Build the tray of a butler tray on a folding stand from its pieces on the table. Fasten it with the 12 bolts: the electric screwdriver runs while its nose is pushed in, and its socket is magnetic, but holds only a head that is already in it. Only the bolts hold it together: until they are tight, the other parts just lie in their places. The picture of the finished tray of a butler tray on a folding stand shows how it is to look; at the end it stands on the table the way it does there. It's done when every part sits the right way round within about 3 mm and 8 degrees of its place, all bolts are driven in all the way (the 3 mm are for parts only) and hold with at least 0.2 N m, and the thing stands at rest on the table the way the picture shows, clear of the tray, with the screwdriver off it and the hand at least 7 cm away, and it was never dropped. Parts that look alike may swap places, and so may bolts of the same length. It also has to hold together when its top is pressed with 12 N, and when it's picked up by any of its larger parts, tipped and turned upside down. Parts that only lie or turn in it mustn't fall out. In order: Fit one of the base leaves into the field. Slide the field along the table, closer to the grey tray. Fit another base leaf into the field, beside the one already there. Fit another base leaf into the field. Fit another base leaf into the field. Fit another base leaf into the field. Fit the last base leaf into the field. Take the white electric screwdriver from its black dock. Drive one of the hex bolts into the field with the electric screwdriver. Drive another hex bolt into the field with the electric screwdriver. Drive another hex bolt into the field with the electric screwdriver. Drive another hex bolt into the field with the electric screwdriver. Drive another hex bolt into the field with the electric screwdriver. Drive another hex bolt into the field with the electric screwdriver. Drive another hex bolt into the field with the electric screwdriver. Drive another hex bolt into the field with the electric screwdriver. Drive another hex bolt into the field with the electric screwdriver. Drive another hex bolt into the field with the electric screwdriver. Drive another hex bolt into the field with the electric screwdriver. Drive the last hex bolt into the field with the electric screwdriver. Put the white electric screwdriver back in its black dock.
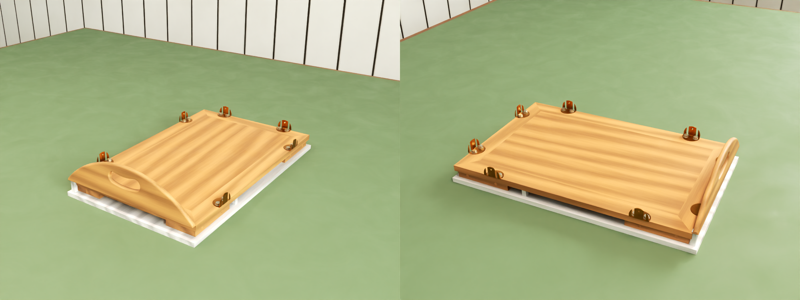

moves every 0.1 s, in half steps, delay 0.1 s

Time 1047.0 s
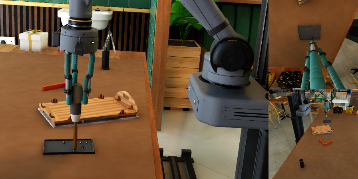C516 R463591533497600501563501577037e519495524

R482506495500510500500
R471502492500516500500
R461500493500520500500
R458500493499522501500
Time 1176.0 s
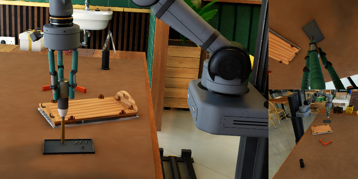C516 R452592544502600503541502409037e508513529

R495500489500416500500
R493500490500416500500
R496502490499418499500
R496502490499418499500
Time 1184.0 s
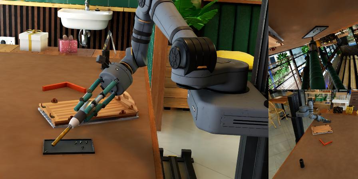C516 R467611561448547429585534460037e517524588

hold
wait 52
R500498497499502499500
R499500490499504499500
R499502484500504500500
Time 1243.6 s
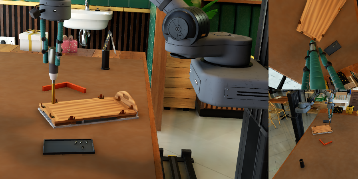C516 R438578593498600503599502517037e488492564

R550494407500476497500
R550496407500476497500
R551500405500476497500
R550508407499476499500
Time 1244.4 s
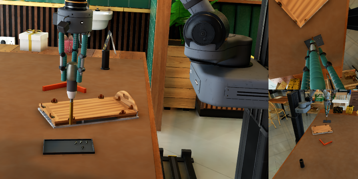C516 R458582554497600502587501550037e508479537

R521512467499490499500
R510506485
R504502496
hold
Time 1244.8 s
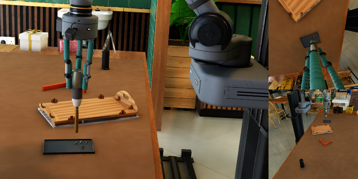C516 R462584548498600502583501555037e511478533

R500498500
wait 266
R500504497
R500510494
R500518492
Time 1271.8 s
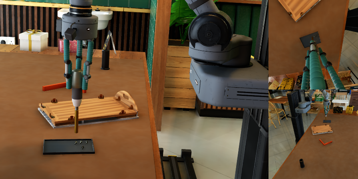C516 R462585548498600502583501555037e511478533

R499524493
R500524494
R502518496
R503510497
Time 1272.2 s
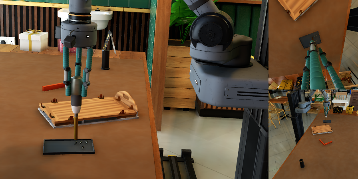C516 R462590546498600502583501555037e509480533

R500506497
R493504490500506500500
R484502483500510500500
R475504477500512500500
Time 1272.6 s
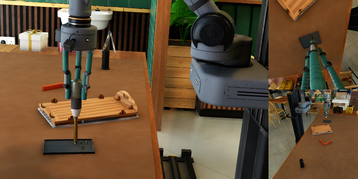C516 R462592545498600502584501554037e508481532

R470504474499514501500
R470504474499516501500
R471502472499518501500
R471502469499518501500e488518484
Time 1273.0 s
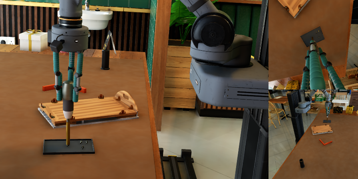C516 R456592540499600502590500544037e504484530

R470502468500516503500
R468502469500516503500
R467500471499516501500
R470500474499514501500
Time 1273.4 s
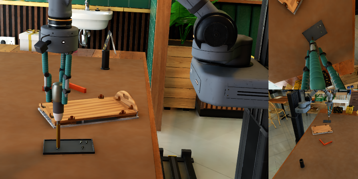C516 R450592534499600503595500533037e501487526

R475502477499512501500
R482502481499508501500
R488500484
R493500490
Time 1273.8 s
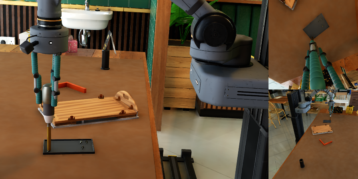C516 R444592529499600503597500524037e497490524

hold
hold
R500498500
R500494500
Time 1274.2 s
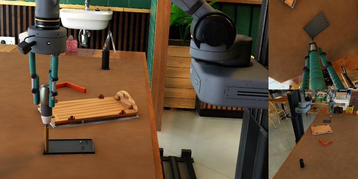C516 R444592528499600503597501524037e497490523

R501490501
R504486507496500504500
R508484514490498507500
R519488526483496511500
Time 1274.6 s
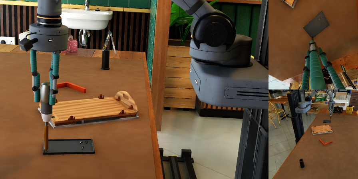C516 R444590528497600500597503524037e498489524

R527496535478496515500
R531504542475494518500
R531506545475494518500
R528510545474494519500
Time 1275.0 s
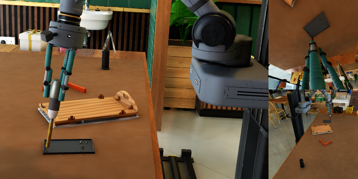C516 R450590536485597483595519526037e506484533

R527514540475494520500
R527518540475494520500
R528522539475494520500
R526524539474494522500
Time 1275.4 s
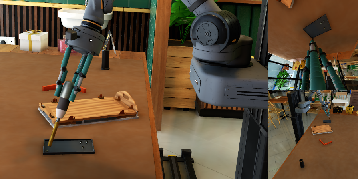C516 R456593545471589464589539524037e511485547

R526526539475494523500
R526528539475494523500e513558581
R526530533475494523500
R525532529475494523500
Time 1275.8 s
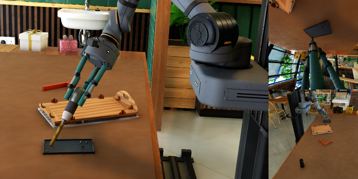C516 R461600553459574446580558518037e513495564

R522534529478496523500
R520536528478496523500
R518536525478496521500
R515530519483498516500
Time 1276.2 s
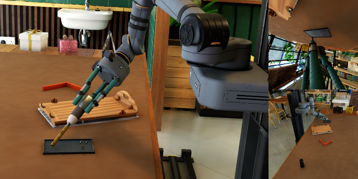C516 R466607559450555433567573509037e515512583

R509520513490500512500
R505510506496500507500
Re504510499
R499496499501500499500
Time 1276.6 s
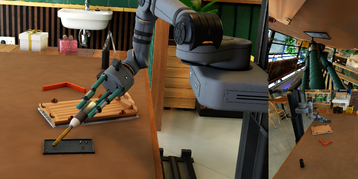C516 R468611562446546429561579504037e517524592

hold
hold
hold
hold
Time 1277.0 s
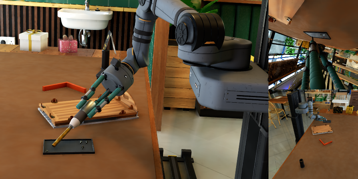C516 R467611562447547430562578505037e517523591

hold
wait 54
R497500497497500500500
R493502490
R489504486497500500500
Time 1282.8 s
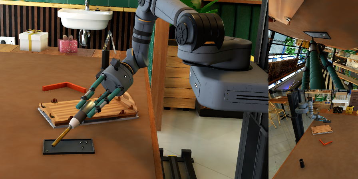C516 R467611561447546429562578504037e517523591

R488504484497498500500
R492506488
R495508494
R497506497
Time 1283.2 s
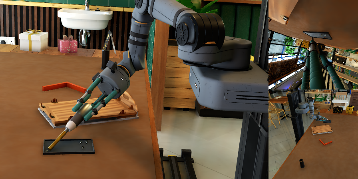C516 R465613558448545428563578504037e514525590

hold
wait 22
R500500500
R499500499
R497500497
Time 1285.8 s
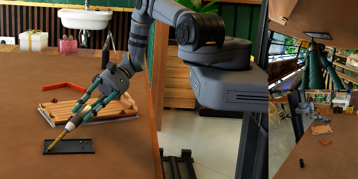C516 R464613558447545428562578503037e514526590

R496500496
R497498494
R497498494
R499498496499502496500
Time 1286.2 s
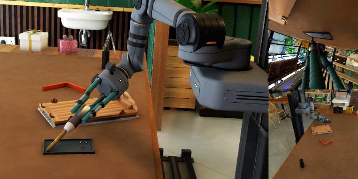C516 R464613557447545428562578503037e513526589

R499500499493506490500
R500500500489510486500
R500500500488510484500
R500500500493506490500
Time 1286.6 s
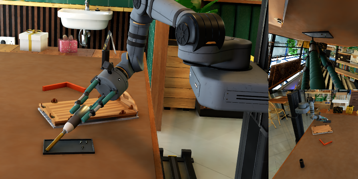C516 R463613556447545428568573496037e513526589

R501500501503498503500
R501500501509492513500
R500500500514488517500
R500500500515488519500
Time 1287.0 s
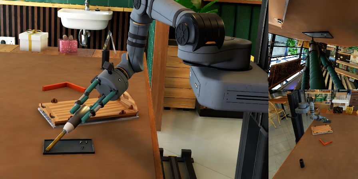C516 R463613557447545428566575499037e513526590

R501500501516488520500
R501500501509492513500
R500500500500500497500
R501496501495506489500
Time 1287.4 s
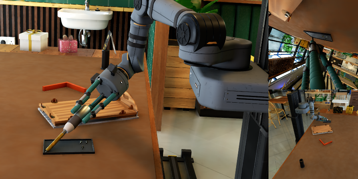C516 R464613557447544428556582509037e513527589

R504492504
R505490509
R508490512
R511492517
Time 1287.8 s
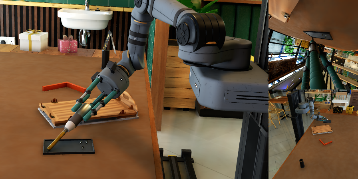C516 R464612558448546428560579507037e514524589

R515494522
R515496519499500501500
R510498510
hold
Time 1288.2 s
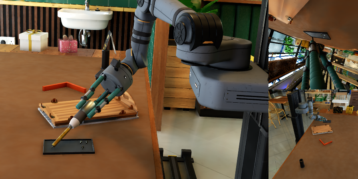C516 R467611562447545428560580506037e516524592

hold
hold
hold
hold
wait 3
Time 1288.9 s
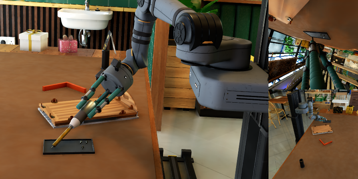C516 R467611562447545428560580506037e516524592

hold
hold
hold
hold
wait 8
